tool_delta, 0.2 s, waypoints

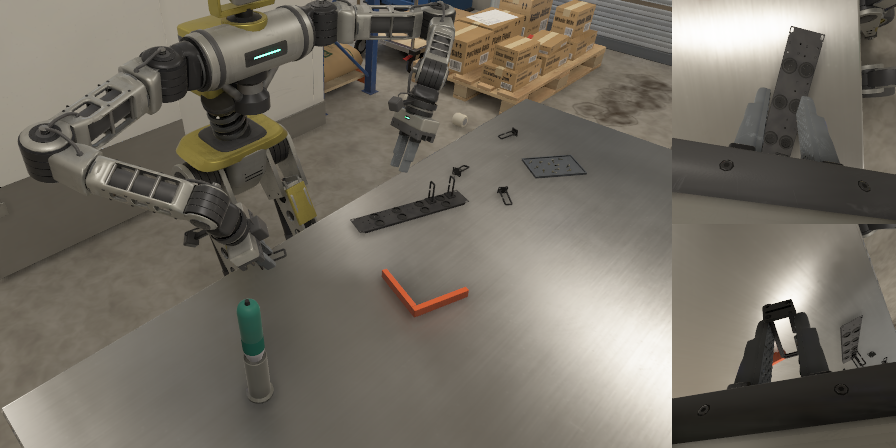R -135 718 803, 37 86 36, -29 -26 92, 21. L 148 675 1076, -29 91 -29, -45 14 88, 26. Base. Camera 1590, 0 62 78, 100 0 0

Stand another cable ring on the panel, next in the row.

R461528516495491487480 L528495497506509540500 B500500500
